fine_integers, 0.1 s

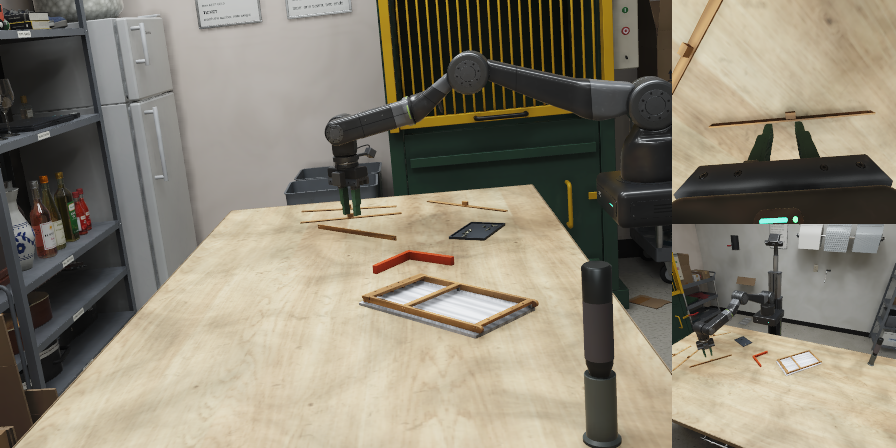R 811 -151 824, 0 1 -100, -75 66 1, 31. Base. Camera 593 1990 1312, 12 -96 -24, -99 -10 -11
81078,-15126,82396,13031,-28585,-160,3074,0,0,0

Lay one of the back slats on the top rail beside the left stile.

80059,-15293,80565,13047,-28616,6,3074,-4,-18,0
